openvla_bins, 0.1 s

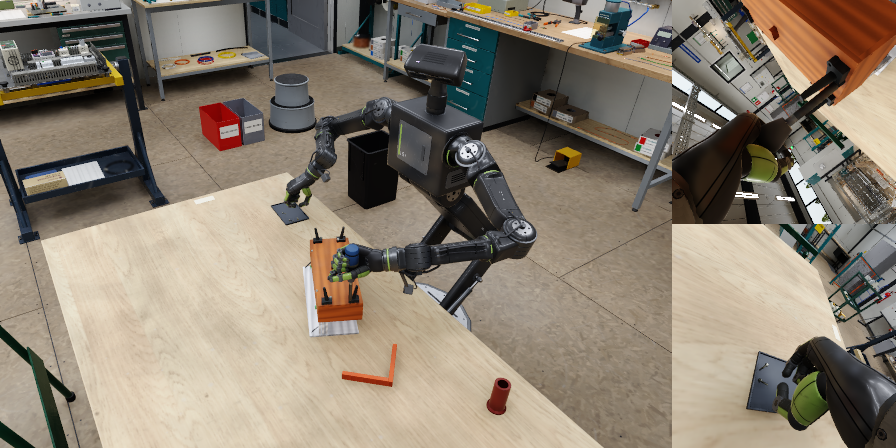R -145 -61 1971, -5 83 56, -98 8 -20, 1, tips 18 35 106, 18 59 108, 7 43 74, -10 40 66, -22 39 59. L -8 137 1346, -83 40 -39, 53 36 -77, 0, tips 15 -43 124, 17 -53 123, 6 -42 78, -10 -38 75, -23 -36 72. Base. Camera 1103, 2 -83 -56

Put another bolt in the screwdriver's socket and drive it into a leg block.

128 128 128 128 128 128 3 128 128 128 128 128 128 128 128 128 128 128 128 128 128 128 128 128 128 128 128 128 0 129 128 128 128 128 128 128 128 128 128 128 128 128 128 128 128 128 128
